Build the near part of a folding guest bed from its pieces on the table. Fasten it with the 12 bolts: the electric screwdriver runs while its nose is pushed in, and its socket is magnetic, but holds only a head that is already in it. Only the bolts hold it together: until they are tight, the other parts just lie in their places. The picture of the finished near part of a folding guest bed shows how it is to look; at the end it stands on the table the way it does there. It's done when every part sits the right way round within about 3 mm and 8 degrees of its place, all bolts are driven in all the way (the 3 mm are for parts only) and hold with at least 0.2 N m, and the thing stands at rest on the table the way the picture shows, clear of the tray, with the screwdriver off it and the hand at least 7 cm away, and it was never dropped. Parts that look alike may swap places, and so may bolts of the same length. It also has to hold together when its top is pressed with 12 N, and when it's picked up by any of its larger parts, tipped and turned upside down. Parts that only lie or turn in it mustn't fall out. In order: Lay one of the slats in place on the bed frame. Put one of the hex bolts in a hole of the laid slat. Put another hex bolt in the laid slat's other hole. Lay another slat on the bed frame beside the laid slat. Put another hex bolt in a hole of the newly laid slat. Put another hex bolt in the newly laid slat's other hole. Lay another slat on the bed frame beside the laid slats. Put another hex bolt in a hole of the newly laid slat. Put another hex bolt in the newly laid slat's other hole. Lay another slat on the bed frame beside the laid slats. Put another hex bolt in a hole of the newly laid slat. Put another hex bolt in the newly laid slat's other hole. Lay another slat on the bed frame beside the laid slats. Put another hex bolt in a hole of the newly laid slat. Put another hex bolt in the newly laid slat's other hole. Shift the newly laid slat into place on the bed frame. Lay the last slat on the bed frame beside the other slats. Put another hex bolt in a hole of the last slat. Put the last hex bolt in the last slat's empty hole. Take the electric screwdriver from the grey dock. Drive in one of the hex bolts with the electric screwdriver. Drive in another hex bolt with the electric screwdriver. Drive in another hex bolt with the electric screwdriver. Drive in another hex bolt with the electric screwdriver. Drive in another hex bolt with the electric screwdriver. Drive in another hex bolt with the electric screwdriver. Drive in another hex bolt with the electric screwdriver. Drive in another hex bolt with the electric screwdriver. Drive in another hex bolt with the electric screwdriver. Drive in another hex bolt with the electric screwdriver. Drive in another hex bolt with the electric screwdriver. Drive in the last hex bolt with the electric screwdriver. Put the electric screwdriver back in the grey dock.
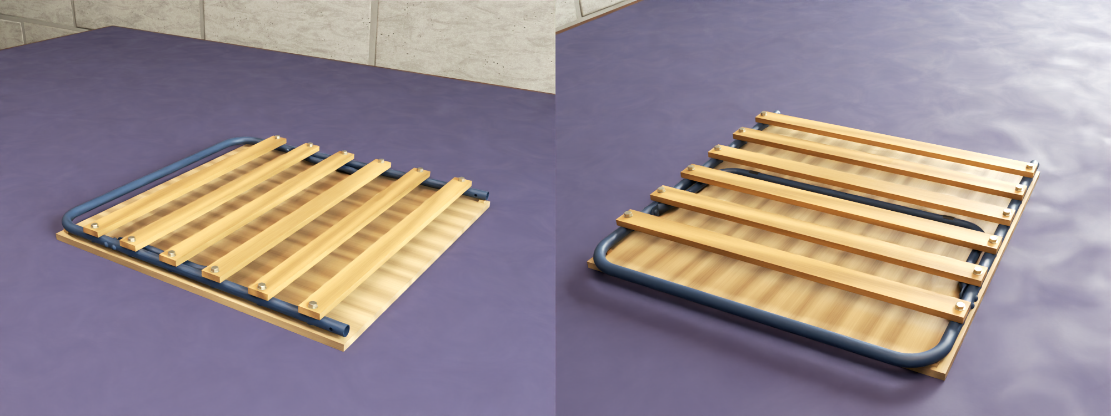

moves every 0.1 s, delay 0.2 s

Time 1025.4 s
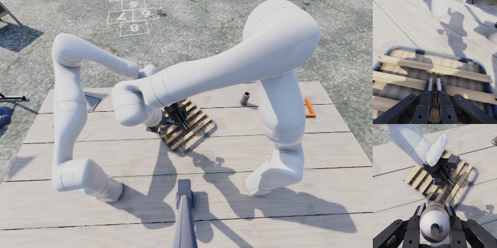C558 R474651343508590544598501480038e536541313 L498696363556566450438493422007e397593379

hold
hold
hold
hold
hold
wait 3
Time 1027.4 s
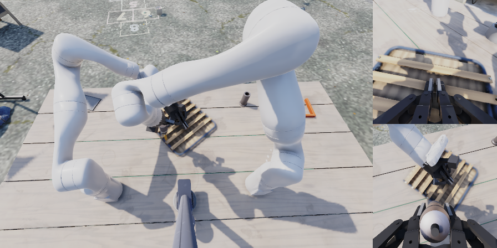C558 R474651343508590544598501480038e536541313 L498696363556566450438493422007e397593379

hold
hold
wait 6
R500501498
R500505495
R500507495
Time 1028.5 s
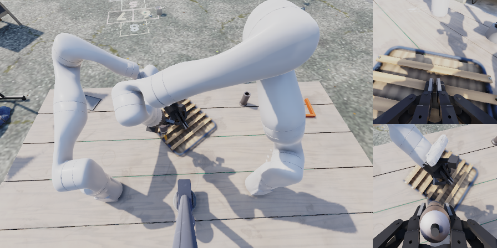C558 R474651343508590544598501480038e536541313 L498696363556566450438493422007e397593379

R501507497
R501505500
R501504500
R500502501
R500501501
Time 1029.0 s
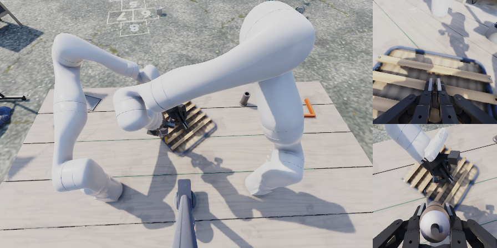C558 R474655341508589544598501480038e534542313 L498696363556566450438493422007e397593379

R500501501
R501500500
R501501499
R501501498
R501502498
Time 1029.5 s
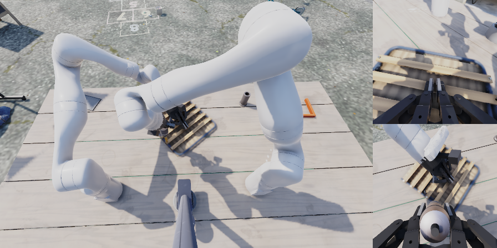C558 R474656342508590544598501480038e534542314 L498696363556566450438493422007e397593379

R501502498
R500503499
R499503500
R500504501
R500503501
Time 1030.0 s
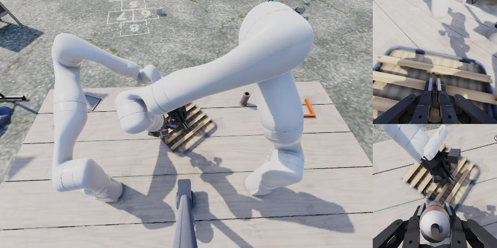C558 R474657341508589545598502480038e534542313 L498696363556566450438493422007e397593379

R501501501
R500498500
R500498500
R500498501
L500505499
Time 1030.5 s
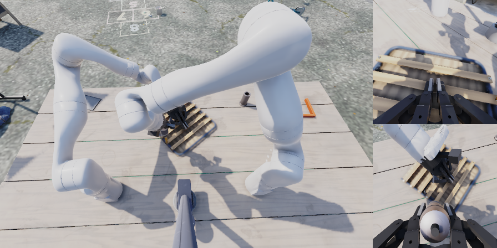C558 R474656341508589544598501480038e534542313 L498696363556566450438493422007e397593379

R500497501 L500503499
L501501499
R498498500 L501500499
R499500499 L501499499
R501501499
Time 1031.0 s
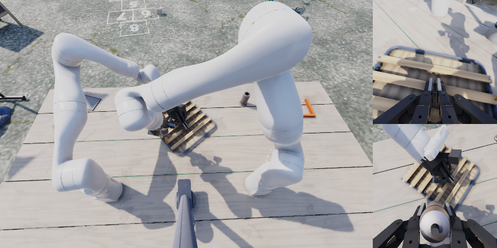C558 R474656342508590544598501480038e534542314 L498696363555567450438493422007e398593379

R502500500 L500499499
R502500502
hold
R499500502
R498500500
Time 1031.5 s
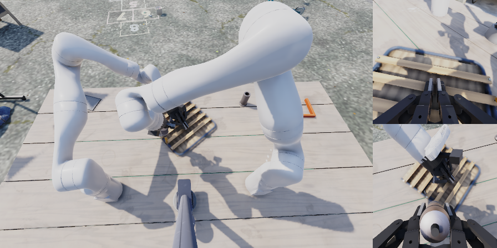C558 R474656342508590543598501480038e534542314 L498696363555567450438493422007e398593378

R498500498
R499500497
R501500498
R503500500
R503501502
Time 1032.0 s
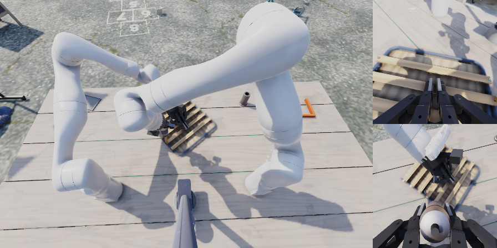C558 R474656341508589544598501480038e533542313 L498696363555567450438493422007e398593378

R501501503
R498500503
R498500501
R499500499
R501500498
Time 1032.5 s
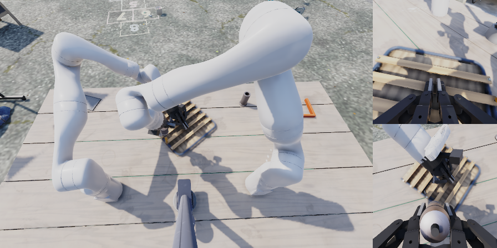C558 R474656342508590543598501480038e534542314 L498696363555567450438493422007e398593378

hold
hold
hold
hold
R500500500
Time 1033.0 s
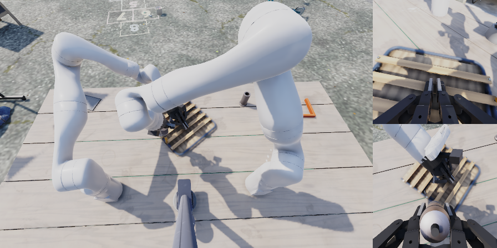C558 R474656342508590544598501480038e534542314 L498696363555567450438493422007e398593378

hold
hold
hold
hold
hold
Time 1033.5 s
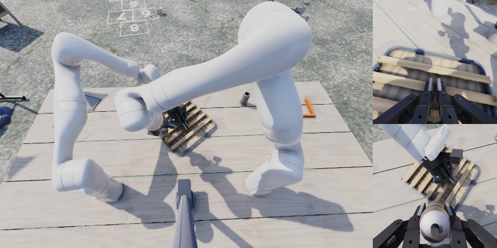C558 R474656342508590544598501480038e534542314 L498696363555567450438493422007e398593378

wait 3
R500501500
R500503500
R500504500
R500505500
R500505500
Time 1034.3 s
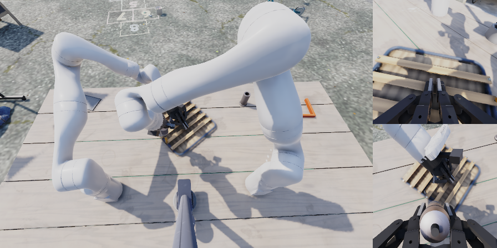C558 R474657342508590544598501480038e534542314 L498696363555567450438493422007e398593378

hold
R501504500
hold
hold
R500504500
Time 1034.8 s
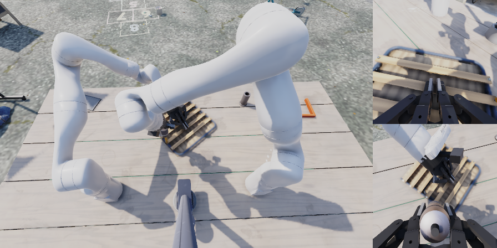C558 R474657342508590544598501480038e533542314 L498696363555567450438493422007e398593378

hold
hold
hold
hold
hold
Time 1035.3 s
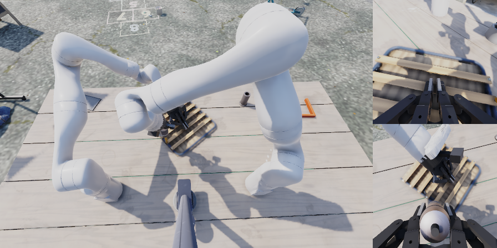C558 R474657342508590544598501480038e533542314 L498696363555567450438493422007e398593378

hold
L500501501
R501504500 L500503501
L499504501
R501504500 L499505501
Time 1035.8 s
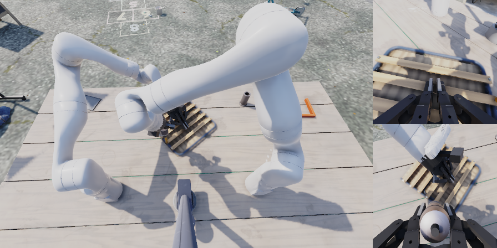C558 R474658342508590544598501480038e533543314 L498696363555567450438493422007e398593379

L498506501
hold
hold
hold
hold
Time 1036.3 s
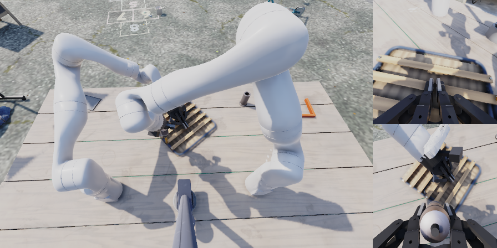C558 R474658342508590544598501480038e533542314 L498696364556566450438493422007e397593379

R501504500
hold
hold
hold
R500504500
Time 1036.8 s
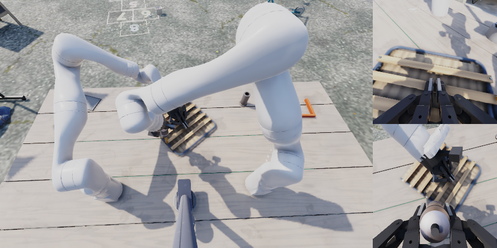C558 R474658342508589544598501480038e533542314 L498696364556566450438493422007e397594379

hold
hold
R501504500
hold
L499506499
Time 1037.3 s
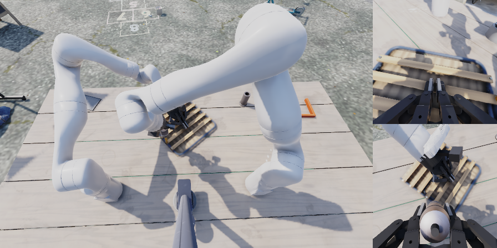C558 R474658342508589544598501480038e533543314 L498696364556566450438493422007e397594379

hold
hold
hold
R500504500
hold
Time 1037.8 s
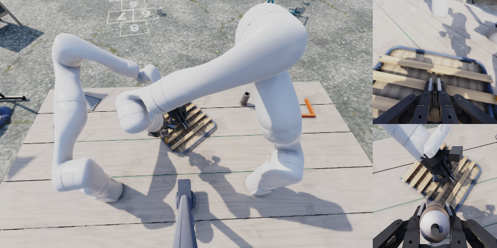C558 R474658342508589544598501480038e533543314 L498696364556566450438493422007e397594379

hold
R501504500
hold
R501504501
R500504501500500500500
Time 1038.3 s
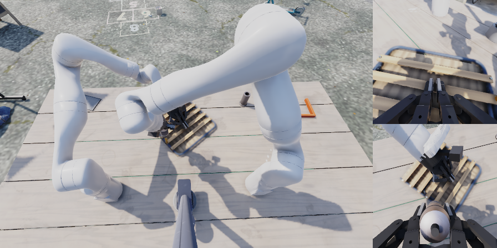C558 R474658342508589544598501480038e533543314 L498696364556566450438493422007e397593379

hold
hold
hold
hold
hold
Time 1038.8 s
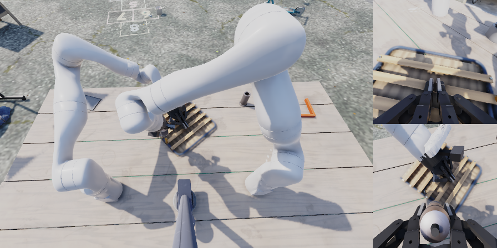C558 R474658342508590544598501480038e533543314 L498696364556566450438493422007e397593379

hold
hold
hold
hold
hold
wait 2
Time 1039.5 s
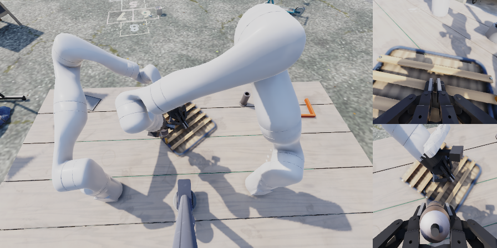C558 R474658342508590544598501480038e533543314 L498696364556566450438493422007e397594379

hold
hold
hold
hold
hold
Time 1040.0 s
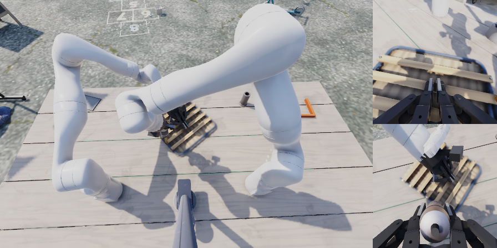C558 R474658342508590544598501480038e533543314 L498696364556566450438493422007e397594379

hold
hold
hold
hold
hold
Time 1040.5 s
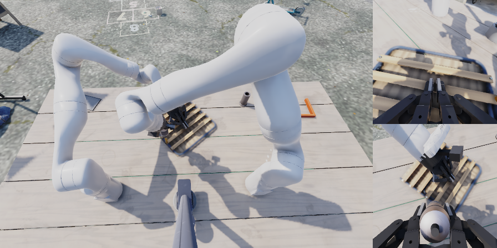C558 R474658342508590544598501480038e533543314 L498696364556566450438493422007e397594379

hold
hold
hold
hold
hold
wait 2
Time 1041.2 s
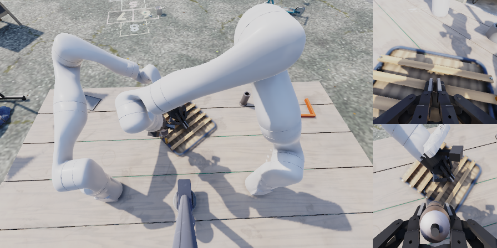C558 R474658342508590544598501480038e532543314 L498696364556566450438494422007e397594379

hold
hold
hold
hold
hold
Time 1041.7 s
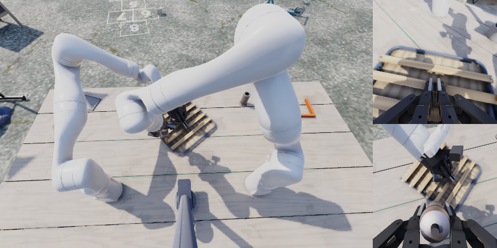C558 R474658342508590544598501480038e533543314 L498696364556566450438493422007e397594379

hold
hold
hold
hold
hold
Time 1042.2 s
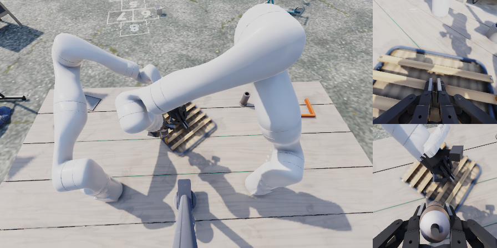C558 R474658342508590544598501480038e533543314 L498696364556566450438493422007e397593379

hold
hold
hold
hold
hold
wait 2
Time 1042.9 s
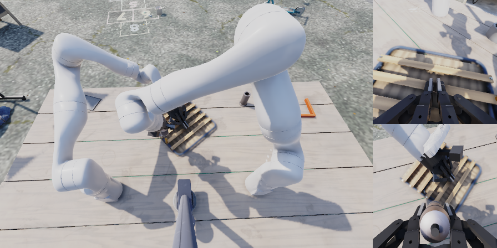C558 R474658342508590544598501480038e533543314 L498696364556566450438493422007e397593379

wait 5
R501501500
R501498500
R501495500
R501494500
R502489500 L499504498
R504483500 L499501498
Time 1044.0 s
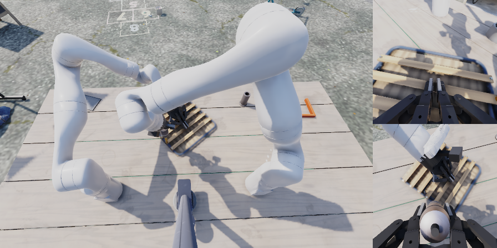C558 R474657342508589544598501480038e534542314 L498696364556566450438493422007e397593379

R515479500500502499500 L498498500
R530480499500504500500 L495495502
R543480501501506501500 L491494510
R551484503500507500500 L487497515
R553488507500508499500 L486500517
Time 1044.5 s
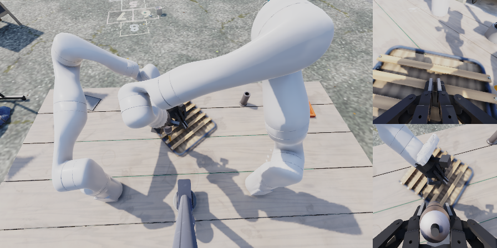C558 R483649342509589544597502476038e546536310 L496695364555567450438493422007e396592378

R553492513500508499500 L487502514
R550495520500507500500 L491503510
R547496528499507500500 L496504504
R541497536500506500500 L499503501
R536499542500506499500 L499503500
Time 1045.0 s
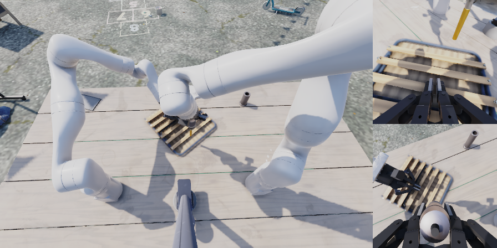C558 R510645348515589543593502464038e565530305 L490695371555567450438493422007e393594378

R528501547500504500500 L499504501
R521502551500503500500 L499505501
R514504551 L499505501
R509506548501502500500
R504506540
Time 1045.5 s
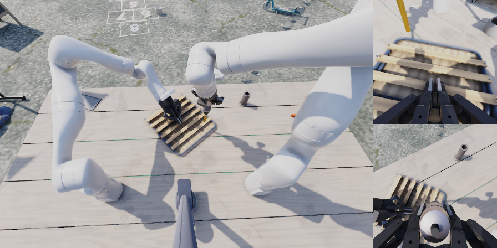C558 R525646372518590540590501457038e567531310 L490696372555567450438493422006e393595379

R502507531e488506517
R499507519
R498508509
R498505502
hold
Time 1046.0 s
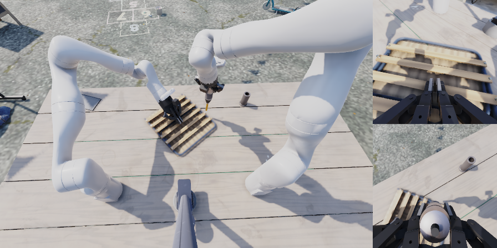C558 R527650389519590540590501455038e562533318 L490696372555566450438493422006e393595379

R498499499500500500500
hold
hold
hold
hold
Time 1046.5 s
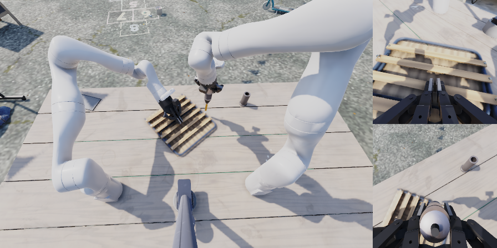C558 R527651389519589541590501456038e562534318 L490696372555566450438493422006e393595379

hold
hold
hold
hold
hold
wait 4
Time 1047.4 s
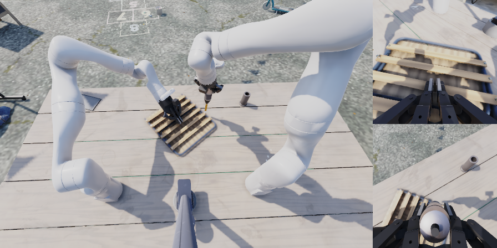C558 R527651389519589541590501456038e562534318 L490696372555566450438493422006e393595379

hold
hold
hold
hold
hold
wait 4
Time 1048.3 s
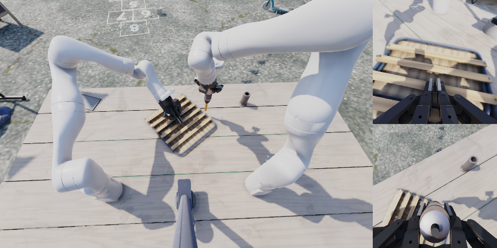C558 R527651389519589541590501456038e562534318 L490696372555566450438493422006e393595379

hold
hold
hold
hold
hold
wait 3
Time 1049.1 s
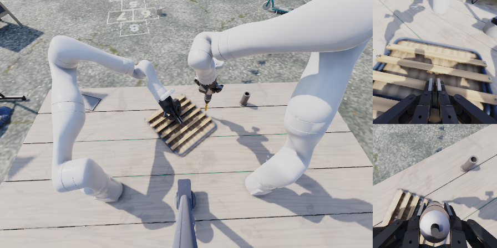C558 R527651389519589541590501456038e562534318 L490696372555566450438493422006e393595379

hold
hold
hold
hold
hold
hold
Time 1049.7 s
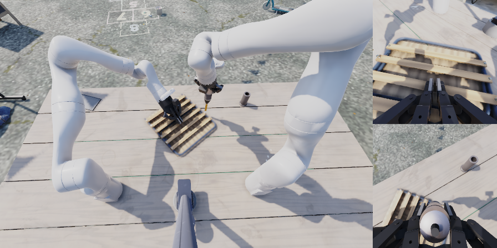C558 R527651389519589541590501456038e562534318 L490696372555566450438493422006e393595379

hold
hold
hold
hold
hold
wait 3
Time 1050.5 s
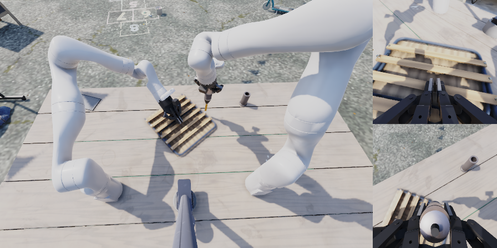C558 R527651389519589541590501456038e562534318 L490696372555566450438493422006e393595379

hold
hold
hold
hold
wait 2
R499501499
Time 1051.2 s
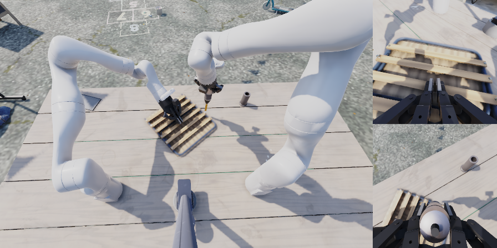C558 R527651389519589541590501456038e562534318 L490696372555566450438493422006e393595379

R498505497
R498508497
R499507498
R500504500
R500503500
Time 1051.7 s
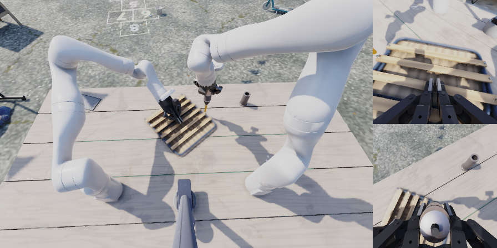C558 R526654388519589541590501456038e560534319 L490696372555566450438493422006e393595379

R500502501
R501502501
hold
R501501499
hold
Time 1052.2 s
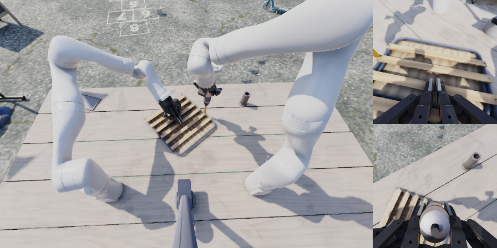C558 R526656388519589541590501456038e560535320 L490696372555566450438493422006e393595379

R500502498
R500503498
R500504499
R500504500
R500504501
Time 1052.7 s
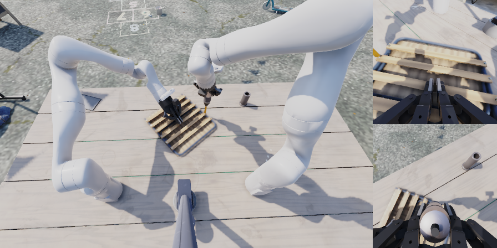C558 R526656388519589541590502456038e560535320 L490696372555566450438493422006e393595379

R500504501
R500503501
R500500501
R500498500
R500497499
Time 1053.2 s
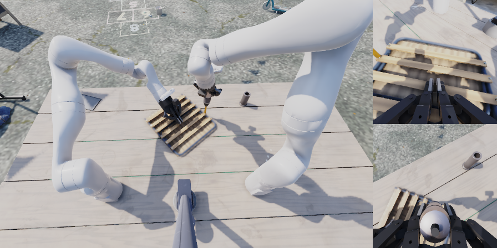C558 R526657388519589540590501456038e559535320 L490696372555566450438493422006e393595379

hold
R500497500
R499497501
R499497500
R500498499
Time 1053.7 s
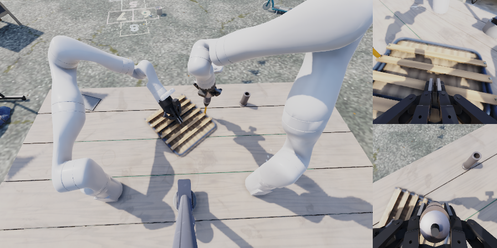C558 R526656388519589541590501456038e560535320 L490696372555566450438493422006e393595379

hold
R501499501
R500499502
R499500502
R498500501
